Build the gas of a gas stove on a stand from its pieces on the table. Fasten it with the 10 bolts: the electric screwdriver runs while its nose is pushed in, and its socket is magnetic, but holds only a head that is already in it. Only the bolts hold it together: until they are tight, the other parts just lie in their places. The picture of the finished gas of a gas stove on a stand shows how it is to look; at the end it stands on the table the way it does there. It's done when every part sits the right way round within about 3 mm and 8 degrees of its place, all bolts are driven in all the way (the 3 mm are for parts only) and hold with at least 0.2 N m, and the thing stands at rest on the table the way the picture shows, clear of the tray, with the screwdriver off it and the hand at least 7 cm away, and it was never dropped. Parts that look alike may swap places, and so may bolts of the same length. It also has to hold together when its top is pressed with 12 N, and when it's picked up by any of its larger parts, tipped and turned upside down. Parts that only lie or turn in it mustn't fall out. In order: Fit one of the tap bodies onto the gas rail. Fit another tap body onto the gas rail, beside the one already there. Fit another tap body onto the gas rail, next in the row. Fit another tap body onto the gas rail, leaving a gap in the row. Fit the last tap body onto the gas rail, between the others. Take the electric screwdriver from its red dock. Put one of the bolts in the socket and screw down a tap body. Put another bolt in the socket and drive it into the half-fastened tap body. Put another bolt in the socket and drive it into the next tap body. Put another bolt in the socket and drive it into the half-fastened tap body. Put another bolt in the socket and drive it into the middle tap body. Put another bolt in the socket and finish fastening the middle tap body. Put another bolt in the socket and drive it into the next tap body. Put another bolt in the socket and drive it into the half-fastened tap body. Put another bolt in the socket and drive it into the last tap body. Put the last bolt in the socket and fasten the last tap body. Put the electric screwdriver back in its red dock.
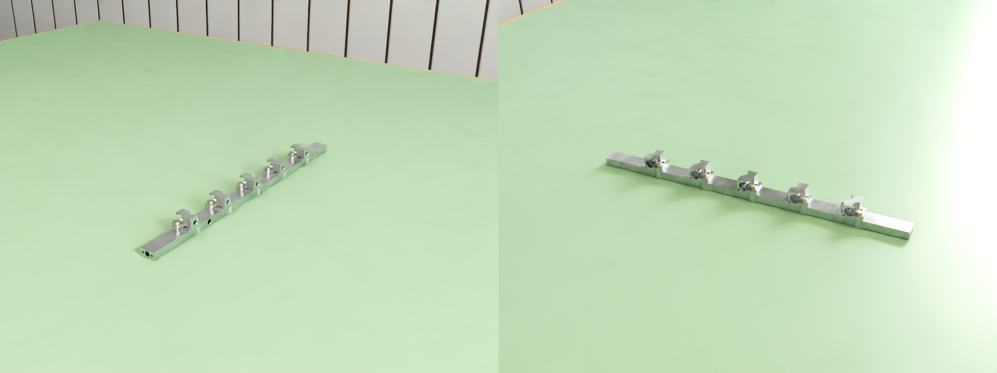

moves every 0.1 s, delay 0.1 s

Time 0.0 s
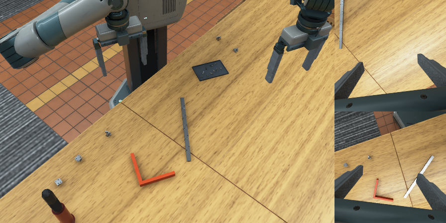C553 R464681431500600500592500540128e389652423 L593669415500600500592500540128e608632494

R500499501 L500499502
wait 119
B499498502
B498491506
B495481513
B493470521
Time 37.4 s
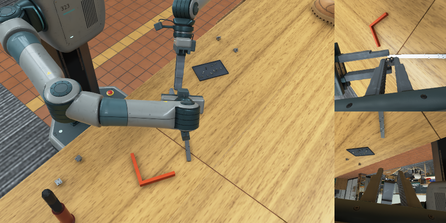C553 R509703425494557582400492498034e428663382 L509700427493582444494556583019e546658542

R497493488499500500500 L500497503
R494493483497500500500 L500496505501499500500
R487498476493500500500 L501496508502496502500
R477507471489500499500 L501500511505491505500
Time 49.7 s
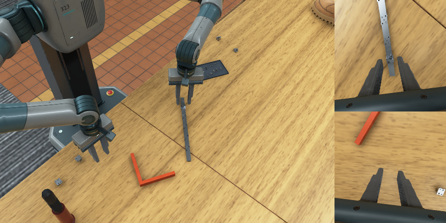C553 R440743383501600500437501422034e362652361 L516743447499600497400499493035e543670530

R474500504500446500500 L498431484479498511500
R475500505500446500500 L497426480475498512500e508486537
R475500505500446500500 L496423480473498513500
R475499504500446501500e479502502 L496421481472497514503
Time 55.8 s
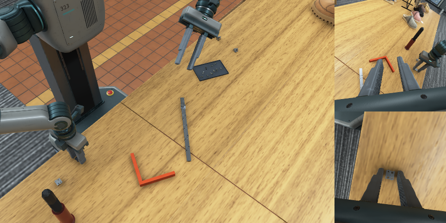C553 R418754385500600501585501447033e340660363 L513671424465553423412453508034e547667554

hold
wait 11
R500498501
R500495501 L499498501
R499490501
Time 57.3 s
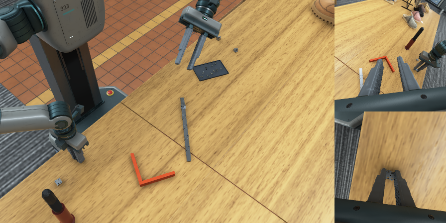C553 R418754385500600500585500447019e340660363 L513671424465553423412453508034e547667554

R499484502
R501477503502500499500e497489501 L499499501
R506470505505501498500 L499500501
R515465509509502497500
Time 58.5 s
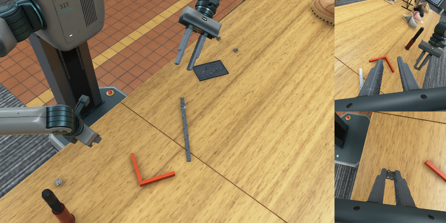C553 R439730395516590541581512442019e343656363 L512671424465553423412453508034e547666554

R553459522532506489500
R551460522532506489500 L499499501
R550460521533505490500
R549460520533505490500
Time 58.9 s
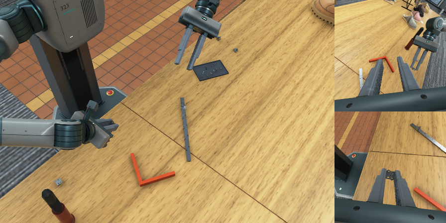C553 R455718402528569566579523443019e351659361 L512671424465553423412453508034e547667554

R549460520533504491500
R550460520533504491500
R550460521533503492500e541532500
R551459520533503492500 Le500501498
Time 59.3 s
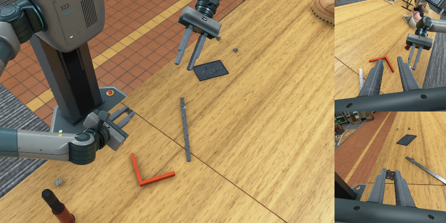C553 R470707408536540584579534449019e361667361 L512671424465553423412453508034e547666554

R551458518534502492500
R551457517534502492500
R550458516534501492500
R548460515534500492500
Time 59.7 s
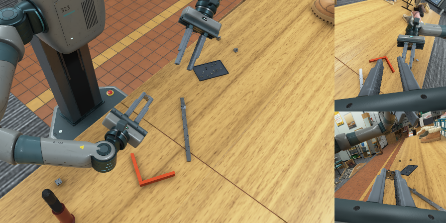C553 R485694413540506591581544461019e374677362 L512671424465553423412453508034e547666554

R547461514534499492500
R544463513532499492500
R541465512530499493500
R535470510525499494500e545530524
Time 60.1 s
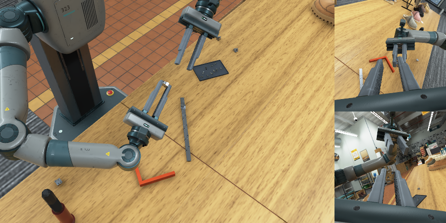C553 R500682418538472588585548479019e390690366 L512671424465553423412453508034e547666554

R526477508519499496500
R517484506513499497500
R509491504
R504495502504500499500
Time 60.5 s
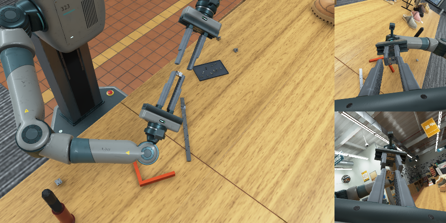C553 R510675420535450579588547491019e401697372 L512671424465553423412453508034e547666554

hold
hold
hold
hold
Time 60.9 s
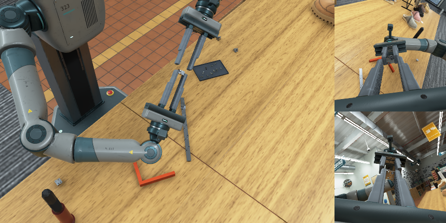C553 R511674420535447578588547492019e402699374 L512671424465553423412453508034e547666554

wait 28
L498501499
L497502497
L496504494
L495505493501500500503
L495505493
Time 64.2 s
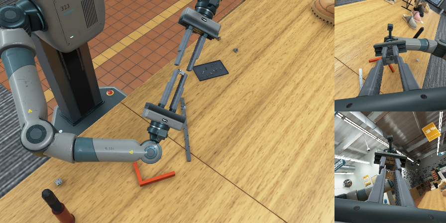C553 R511674420535447578588547492019e402699374 L512672423465553423412453508034e547666554

L496504494500500500496
hold
hold
L498499500
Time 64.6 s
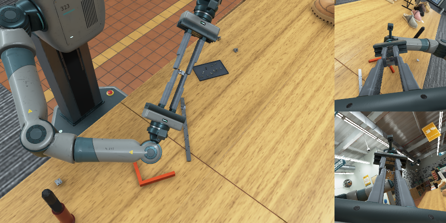C553 R511674420535447578588547492019e402699374 L511673421465553423412453507033e547667552

L498499500500500500467
hold
hold
hold
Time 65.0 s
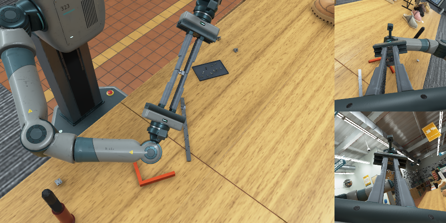C553 R511674420535447578588547493019e402699374 L511673421465553423412453508019e547667551

L499499501
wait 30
R499499501500500500514
R499499501500500500513
hold
hold
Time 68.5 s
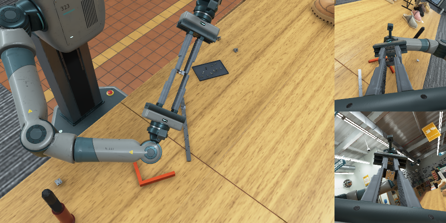C553 R511674420535447578588547493032e402699374 L511673421465553423412453508019e547667551

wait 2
R498499500
R498501498
R496503495
R492507491499500500500 L500498503
R486510487498500501500 L501499506501500499500
R476514487496499504500 L503504510504500498500
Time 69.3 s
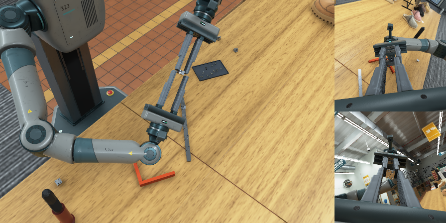C553 R510675419535447578588547493032e402699373 L511673421465553423412453508019e547667552

R466518489494498508500 L504514514507500496500
R454520495491496512500 L505531516513501493500
R444522501489496516500e442475478 L506548517518501490500
R437523507486495519500 L507564516524502487500
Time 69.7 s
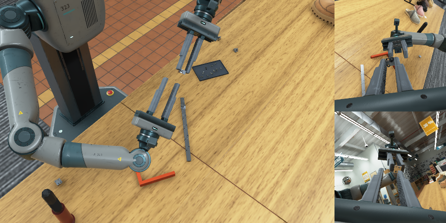C553 R502680415537454581585552491032e393698370 L512677424466559426411455505019e547665553

R432524509485495522500 L507574516527502485500
R429525508484495524500 L506578516529503484500
R428527506483496525500 L506578516529503484500
R427529503482497526500e430455495 L507577515530503484500
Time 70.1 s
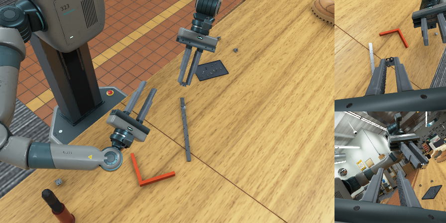C553 R483687417541474588572568486032e371687363 L514698428474579445406467497019e547664547

R427530501481499527500 L508578513530503484500
R428530498481500529500 L508577513529503484500
R430531495480501530505 L507575513528503485500
R434531491480502530500 L505568512524502487500
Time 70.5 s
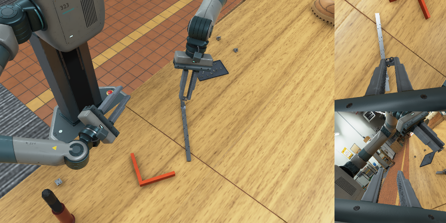C553 R461696417543503590552581473032e349674362 L516722432487595473402484493019e544663533

R437532488480504530497 L504560511520502489500
R439533485479505530500 L503549508514501492500
R441533482479507530500 L501538505509501495500
R445532478478508529500 L500526503
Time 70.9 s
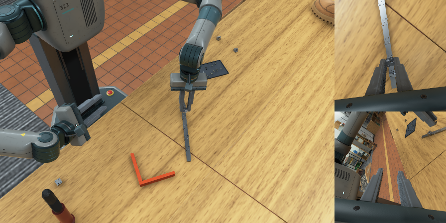C553 R441706414540534585524586455034e331665366 L518742435498600497400498493019e540668520

R449532474478510528500 L499517501
R454531469478511527500
R458529464478513526500
R463527459477514525500
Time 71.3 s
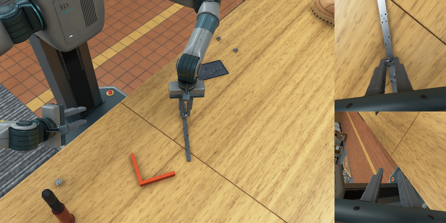C553 R425716406533563571494576435034e319662370 L518749435500600501400500493019e538671517

R466526455476515525500
R469526452476516524500
R472526448475516522500
R475526444475517521500
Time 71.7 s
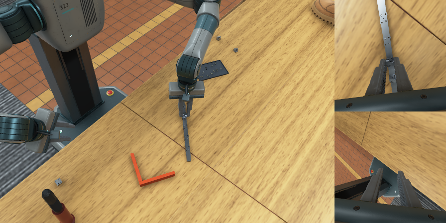C553 R414725393523584548466554423034e314661373 L518749435500600501400500493019e538671517

R479526441474518519500e511494495
R483526441475518517500
R487527444476516515500
R491527453480513512500
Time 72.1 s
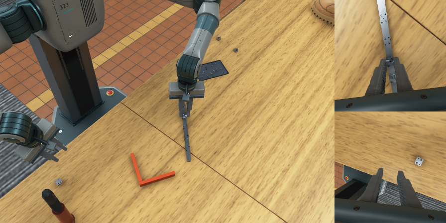C553 R407733375511597522444524421034e316660372 L518749435500600501400500493019e538671517

R495527465485510509500
R497525478490506506500
R499524489e513500495
R499519495
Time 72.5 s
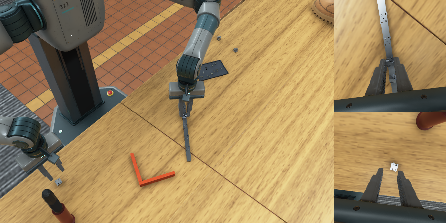C553 R405742363502600503432504426034e321660370 L518749435500600501400500493019e538671517

R500513498498501500500
R499507500
hold
hold
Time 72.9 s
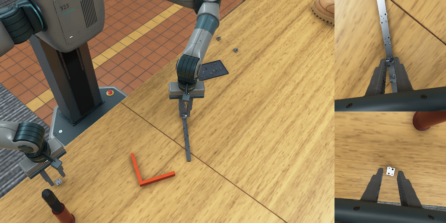C553 R405747361500600501431501427034e322661369 L518749435500600501400500493019e538672517

hold
hold
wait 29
L500502502
L500505503
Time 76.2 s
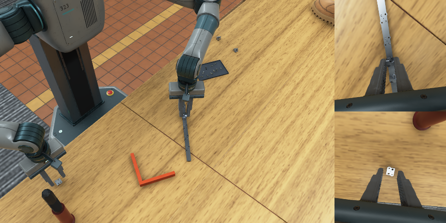C553 R405747361501600501431501427034e322661369 L518749435500600501400500493019e538672517

L500507504
L500508503499500500500
hold
L500504502
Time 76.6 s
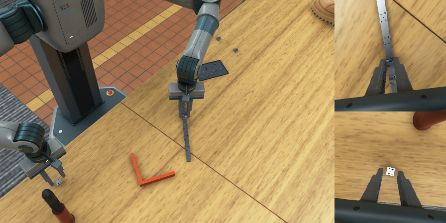C553 R405747361501600501431501427034e322661369 L518751436500600500400500493019e538673518

hold
hold
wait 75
R500500501 L500502502501500500514
R500503501 L500502502501500500512
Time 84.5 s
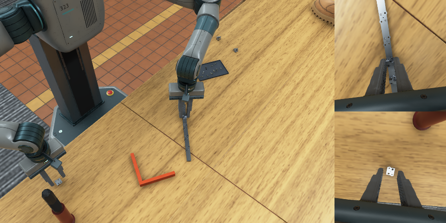C553 R405747361501600501431501427034e322661369 L518751436500600499400500493019e539673518

R500507500
R499512500500501500500
R498514500500502500503 L500497502
R498513501 L499495502
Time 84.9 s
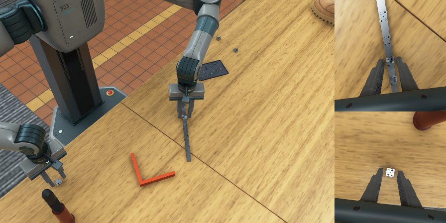C553 R405749361500600501431501427034e322661369 L518752436500600500400500493031e538673518

R499509501500501500497 L499490502
L499484502
L499478502e501485500
Re503499499 L499474501
